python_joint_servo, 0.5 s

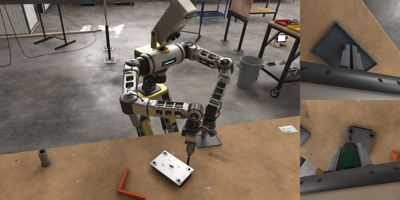R joints 84 43 -79 77 84 -95 2, 535 -264 173, 3 2 -100, 53 -85 0, 35. L joints 90 5 -120 77 102 -62 -108, 436 -2 16, -7 0 -100, -6 100 0, 4. Torso joints 377. Base. Camera 944 -883 925, -62 55 -57, 65 76 2
right.servo_j([1.469, 0.747, -1.370, 1.351, 1.467, -1.653, 0.036])
right.gripper.move(0.035)
left.servo_j([1.573, 0.083, -2.092, 1.345, 1.779, -1.087, -1.893])
left.gripper.move(0.004)
torso.move(0.377)
base.move(0.000, 0.000, 0.000)

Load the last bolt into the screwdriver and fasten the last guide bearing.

right.servo_j([1.471, 0.746, -1.370, 1.350, 1.467, -1.655, 0.036])
right.gripper.move(0.025)
left.servo_j([1.567, 0.085, -2.095, 1.345, 1.774, -1.082, -1.893])
left.gripper.move(0.000)
